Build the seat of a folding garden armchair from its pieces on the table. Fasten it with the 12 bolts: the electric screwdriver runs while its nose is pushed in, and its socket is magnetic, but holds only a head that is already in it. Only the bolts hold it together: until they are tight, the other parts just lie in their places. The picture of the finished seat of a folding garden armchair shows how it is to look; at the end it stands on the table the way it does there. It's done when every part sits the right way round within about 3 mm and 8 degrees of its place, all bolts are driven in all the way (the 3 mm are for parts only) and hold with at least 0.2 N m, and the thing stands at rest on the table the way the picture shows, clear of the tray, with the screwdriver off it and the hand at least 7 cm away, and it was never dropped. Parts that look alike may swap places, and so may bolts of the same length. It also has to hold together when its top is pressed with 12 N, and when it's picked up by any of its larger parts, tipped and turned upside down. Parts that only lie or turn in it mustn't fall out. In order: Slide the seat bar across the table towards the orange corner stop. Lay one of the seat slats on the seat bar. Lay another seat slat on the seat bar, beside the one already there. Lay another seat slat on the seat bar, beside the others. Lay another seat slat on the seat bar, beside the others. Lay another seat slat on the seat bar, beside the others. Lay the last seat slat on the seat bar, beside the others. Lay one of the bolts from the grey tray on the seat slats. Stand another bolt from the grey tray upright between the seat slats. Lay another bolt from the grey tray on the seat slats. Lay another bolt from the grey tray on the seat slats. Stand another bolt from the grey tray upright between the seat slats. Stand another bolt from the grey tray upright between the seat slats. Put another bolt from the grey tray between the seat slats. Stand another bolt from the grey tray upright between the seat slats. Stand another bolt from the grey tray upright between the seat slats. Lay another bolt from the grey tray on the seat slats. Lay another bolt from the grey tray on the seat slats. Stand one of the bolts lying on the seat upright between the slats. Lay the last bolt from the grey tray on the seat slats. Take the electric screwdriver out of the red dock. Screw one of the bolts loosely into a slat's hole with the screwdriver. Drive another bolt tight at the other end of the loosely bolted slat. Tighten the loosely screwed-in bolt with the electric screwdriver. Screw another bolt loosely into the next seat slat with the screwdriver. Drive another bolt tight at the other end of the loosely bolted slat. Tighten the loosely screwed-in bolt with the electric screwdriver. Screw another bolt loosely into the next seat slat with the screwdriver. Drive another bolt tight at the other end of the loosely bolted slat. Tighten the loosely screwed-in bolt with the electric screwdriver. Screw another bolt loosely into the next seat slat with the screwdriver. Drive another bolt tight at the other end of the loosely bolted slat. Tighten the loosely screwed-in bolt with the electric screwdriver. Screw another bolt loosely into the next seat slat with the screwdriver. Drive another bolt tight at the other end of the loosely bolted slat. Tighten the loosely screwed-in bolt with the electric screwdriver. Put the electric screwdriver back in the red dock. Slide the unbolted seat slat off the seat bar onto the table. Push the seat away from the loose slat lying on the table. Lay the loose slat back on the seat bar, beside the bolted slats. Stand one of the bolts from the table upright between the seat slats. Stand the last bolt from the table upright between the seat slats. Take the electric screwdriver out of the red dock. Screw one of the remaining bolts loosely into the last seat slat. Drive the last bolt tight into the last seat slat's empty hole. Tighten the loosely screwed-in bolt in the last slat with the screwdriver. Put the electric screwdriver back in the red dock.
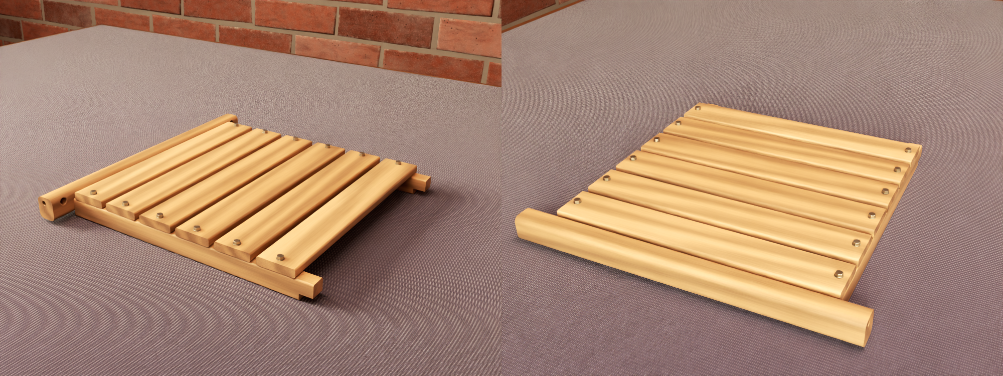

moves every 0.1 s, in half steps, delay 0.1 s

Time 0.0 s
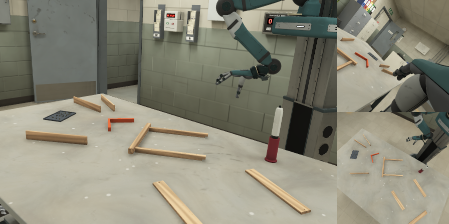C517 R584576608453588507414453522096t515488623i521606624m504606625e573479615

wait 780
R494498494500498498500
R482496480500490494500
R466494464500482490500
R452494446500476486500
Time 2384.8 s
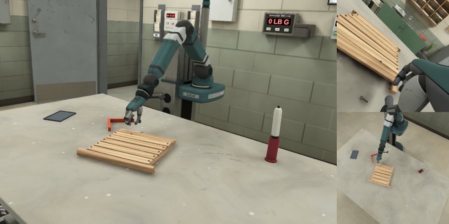C517 R470616568490599487442484420017t517524607i517569608m507544574e527509652

R464506456490500508500t498496498i499504499
R472512466494500506500t499497498
R484516478496500502500t500499499
R492512490
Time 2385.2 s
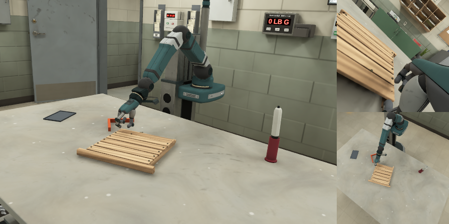C517 R462617559485597480443476422027t516518606i516576607m507544574e523516648

hold
hold
hold
hold
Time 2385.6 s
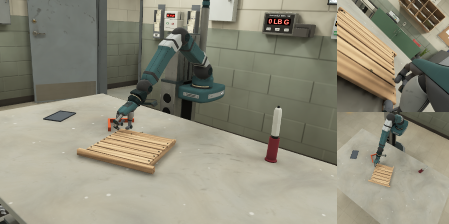C517 R461619557485597480443475422027t516518606i516576607m507544574e522518647

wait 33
R500500498
R498502498
R498502498
R498502498
hold
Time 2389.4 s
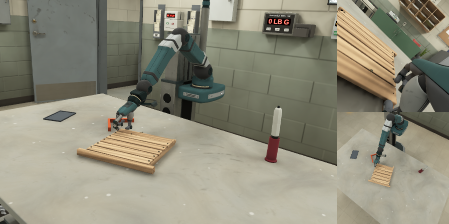C517 R461619557485597480443475422027t516518606i516576607m507544574e522519646

R498502498
hold
hold
hold
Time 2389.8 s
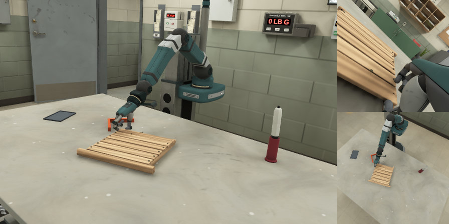C517 R461620557485597480443475422028t516517606i516576607m507544574e522519646

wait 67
R500500498
hold
hold
hold
hold
hold
hold
hold
hold
hold
hold
hold
hold
hold
hold
hold
hold
hold
hold
hold
hold
hold
hold
hold
hold
hold
hold
hold
hold
hold
hold
hold
hold
hold
hold
hold
hold
hold
R500498500
hold
hold
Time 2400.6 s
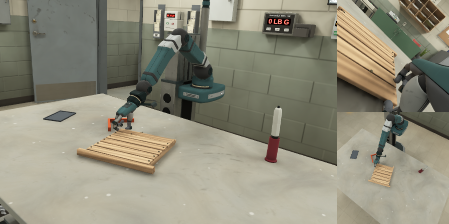C517 R461619556485597480443475422028t516517606i516576607m507544574e522519646

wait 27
Rt501500500
hold
hold
hold
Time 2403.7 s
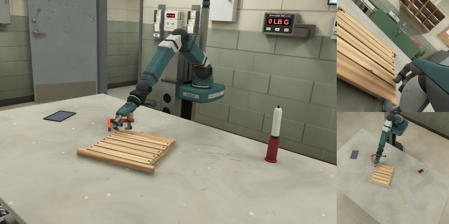C517 R461619556485597480443475422028t517517606i516576607m507544574e522519646

R500500498
Rt499500500
hold
hold
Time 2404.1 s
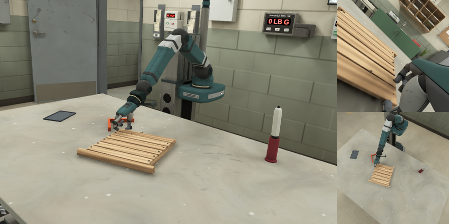C517 R461619556485597480443475422028t516517606i516576607m507544574e522519646

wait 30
R502498500
R516490502500498500500
R534482502500496500500
R560482490500490502500
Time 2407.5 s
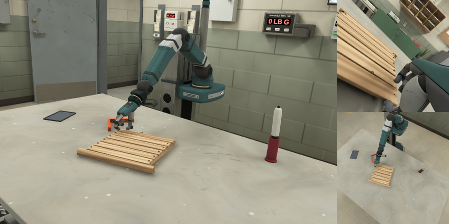C517 R463618556485597479443475422028t516517606i516576607m507544574e522518646

R580492476500486500500
R588500466500486500500
R590502464500484498500
R590500462500484500500
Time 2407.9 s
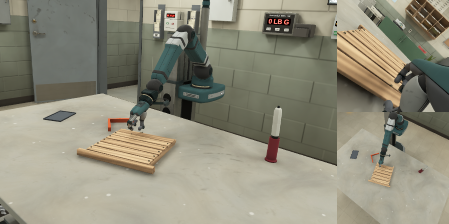C517 R479617552487597478451474417028t516517606i516576607m507544574e529514646

R590500462500484500500
R590502464500484500500
R590502464500484498500
R586504464500486498500
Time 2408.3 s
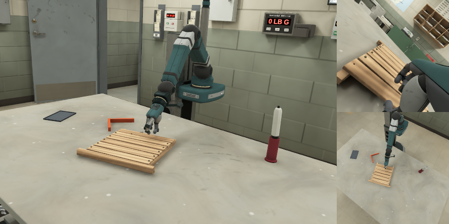C517 R497617544489597477461474412028t516517606i516576607m507544574e535514643

R576506466500486500500
R554510474500490500500
R530512482
R514510488500498500500
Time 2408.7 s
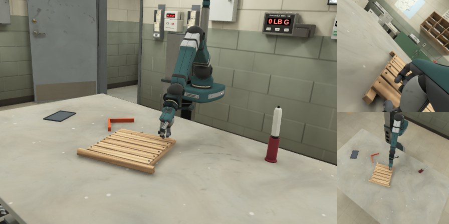C517 R510618538491597476468475409028t516517606i516576607m507544574e541515640

R506506492
R502502494500500500500
R500500496
R500500496
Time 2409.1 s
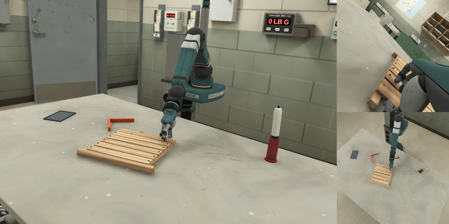C517 R511620536492597476469475408028t516517606i516576607m507544574e541516638

hold
hold
hold
hold
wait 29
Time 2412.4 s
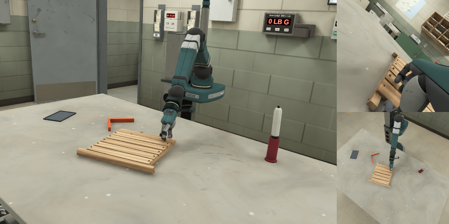C517 R511620536492597476469475408028t516517606i516576607m507544574e541517638

hold
hold
hold
hold
R500500498
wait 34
R500492510
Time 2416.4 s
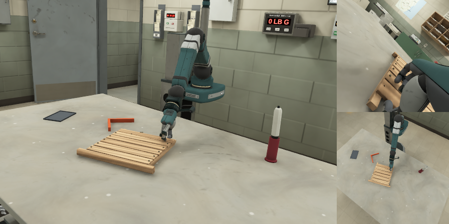C517 R511620536492597476469475408028t516517606i516576607m507544574e541517638

R498482522500502500500i500499500
R484474538502504500500t500502500i500498500
R464476548508508498500t501509498i501492498m500500498
R448486556512510496500t501515496i502486495m500500497
